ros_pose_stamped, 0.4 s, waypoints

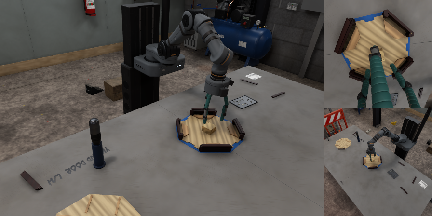R 625 -134 90, -1 0 -100, -81 -59 1, 85. Base. Camera 1186 -954 715, -63 57 -52, 65 76 4
pose: {position: {x: 0.6254, y: -0.1343, z: 0.0897}, orientation: {x: 0.892, y: -0.451, z: -0.002, w: 0.002}}
gripper: {position: 0.0853}
base: {forward: 0.0000, left: 0.0000, turn_left: 0.000}

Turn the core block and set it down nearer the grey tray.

pose: {position: {x: 0.6236, y: -0.1353, z: 0.0268}, orientation: {x: 0.893, y: -0.449, z: -0.001, w: 0.002}}
